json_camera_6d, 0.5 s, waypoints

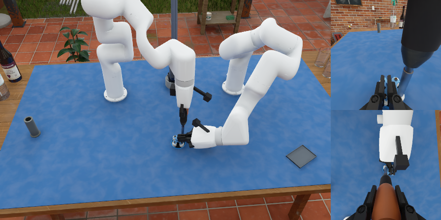R 79 -3 1181, 4 72 70, -22 69 -69, 37. L 80 125 1265, -93 7 36, 22 -69 69, 5. Camera 1045, 0 -70 -71
{"right": {"position": [0.079, -0.003, 1.181], "rotation": [0.975, 0.127, -0.184, -0.220, 0.685, -0.694], "gripper": 0.037}, "left": {"position": [0.080, 0.125, 1.265], "rotation": [-0.297, -0.717, -0.630, 0.220, -0.694, 0.686], "gripper": 0.005}}

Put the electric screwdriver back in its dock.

{"right": {"position": [0.046, -0.036, 1.161], "rotation": [0.976, 0.121, -0.183, -0.215, 0.685, -0.696], "gripper": 0.028}, "left": {"position": [0.080, 0.127, 1.267], "rotation": [-0.302, -0.719, -0.626, 0.219, -0.692, 0.688], "gripper": 0.008}}
